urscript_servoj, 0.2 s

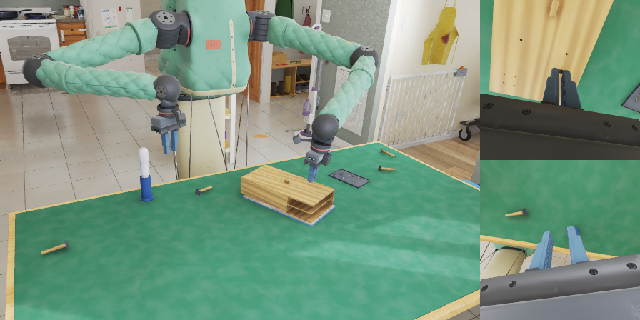R joints 54 72 -61 122 -103 90 24, 614 -405 231, 0 1 -100, 40 -92 -1, 24. L joints 81 27 -101 85 92 -78 -94, 809 54 116, -17 -2 -99, -47 88 6, 6. Torso joints 764. Base. Camera 1829 -773 766, -81 42 -42, 45 89 2
servoj([0.9350, 1.2588, -1.0709, 2.1371, -1.7897, 1.5691, 0.4196]) # right
rq_move(199) # right
servoj([1.4123, 0.4726, -1.7632, 1.4843, 1.6022, -1.3612, -1.6416]) # left
rq_move(242) # left
set_torso([0.764])
set_base([0.000, 0.000, 0.0000])

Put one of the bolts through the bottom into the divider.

servoj([0.9353, 1.2591, -1.0705, 2.1391, -1.7890, 1.5695, 0.4212]) # right
servoj([1.3800, 0.4003, -1.7183, 1.3765, 1.7042, -1.4037, -1.6917]) # left
rq_move(255) # left
set_base([0.000, 0.000, -0.0001])
